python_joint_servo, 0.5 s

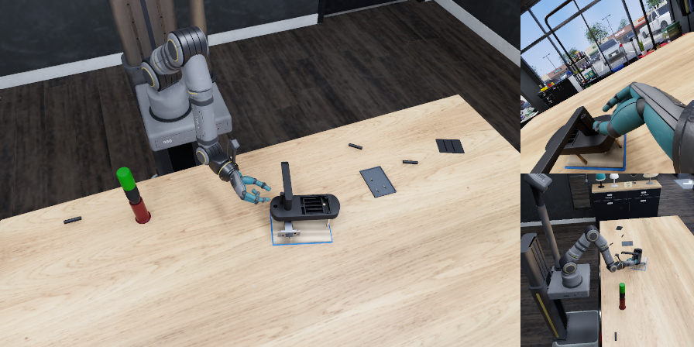R joints -23 39 -10 127 -12 -66 90, 530 180 881, 44 86 -26, 89 -46 0, 13, tips 13 21 104, 13 57 106, 6 37 63. Torso joints 505. Base. Camera 1125 -62 1789, -58 22 -79, 35 94 0
arm.servo_j([-0.397, 0.681, -0.180, 2.221, -0.213, -1.146, 1.577])
arm.gripper.move(0.013)
arm.move_thumb(0.013, 0.021, 0.104)
arm.move_index(0.013, 0.057, 0.106)
arm.move_middle(0.006, 0.037, 0.063)
torso.move(0.505)
base.move(0.000, 0.000, 0.000)

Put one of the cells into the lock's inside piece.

arm.servo_j([-0.427, 0.723, -0.148, 2.151, -0.152, -1.097, 1.552])
arm.move_index(0.013, 0.057, 0.105)
